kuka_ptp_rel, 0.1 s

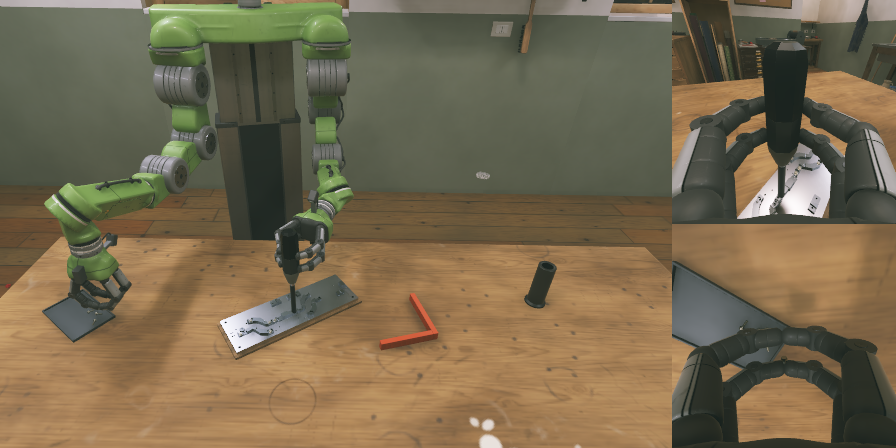R joints 25 -2 72 41 52 -141 -44, 501 -405 43, 1 -4 -100, 30 95 -4, 0, tips 18 -7 130, 18 5 130, -18 7 131, -18 -7 131. L joints -8 -40 70 75 64 -39 48, 594 9 174, 81 -57 -11, -57 -82 0, 27, tips 18 21 146, 18 -22 146, -18 -22 145, -18 21 146. Torso joints 587. Base. Camera 1292 -64 717, -81 20 -55, 23 97 1

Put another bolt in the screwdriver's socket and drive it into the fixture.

R: PTP_REL {A1 -0.36, A2 -0.74, A3 0.96, A4 -0.50, A5 -0.36, A6 0.87, A7 3.81}
R: GRIP(0.4)
L: GRIP(11.8)
